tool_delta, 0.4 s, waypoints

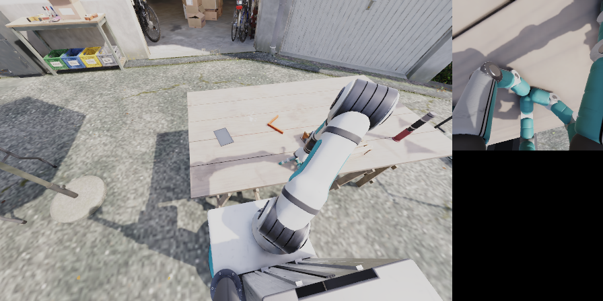R 449 816 474, 0 100 0, 34 0 -94, 5, tips 0 -10 130, 110 -35 132, 7 8 130, -8 8 130, -110 -35 132. Base. Head -11 55. Camera 1573, 0 82 58, 100 0 0

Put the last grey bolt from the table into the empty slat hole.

R500501494499500500501t500500500i492503507m499500500r501499500l505502504 B500500500
